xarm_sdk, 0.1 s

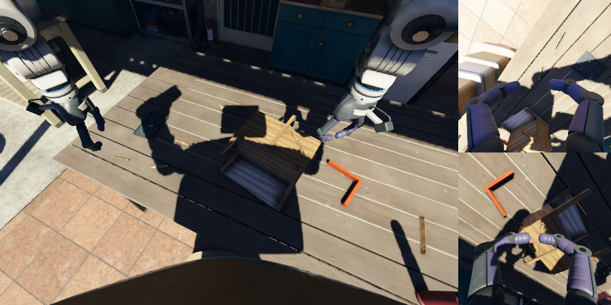R 418 -279 252, 0 0 -100, -29 96 0, 12, tips 0 -15 130, 0 14 130. L 429 357 240, 0 0 -100, 96 27 0, 43, tips 0 30 131, 0 -30 131. Base. Head 0 55. Camera 91 2 656, 57 0 -82, 0 -100 0
right.set_servo_cartesian([418.3, -278.7, 251.7, 179.8, -0.1, -163.0])
right.set_gripper_position(79)
right.move_thumb(0.0, -14.7, 129.6)
right.move_index(0.0, 13.7, 130.1)
left.set_servo_cartesian([429.3, 357.1, 240.3, -179.9, -0.2, 105.7])
left.set_gripper_position(292)
left.move_thumb(0.0, 30.2, 130.7)
left.move_index(0.0, -29.6, 130.7)
base.move(0.0, 0.0, 0.0)
head.move(0.0, 55.0)

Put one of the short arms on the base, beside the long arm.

right.set_servo_cartesian([418.4, -279.1, 251.6, 179.7, 0.0, -163.0])
right.set_gripper_position(80)
right.move_thumb(0.0, -15.0, 129.6)
right.move_index(0.0, 13.1, 130.1)
left.set_servo_cartesian([429.4, 356.7, 240.4, -179.9, -0.3, 105.6])
left.set_gripper_position(296)
left.move_thumb(0.0, 31.0, 130.5)
left.move_index(0.0, -29.7, 130.6)
base.move(0.0, 1.1, -3.5)
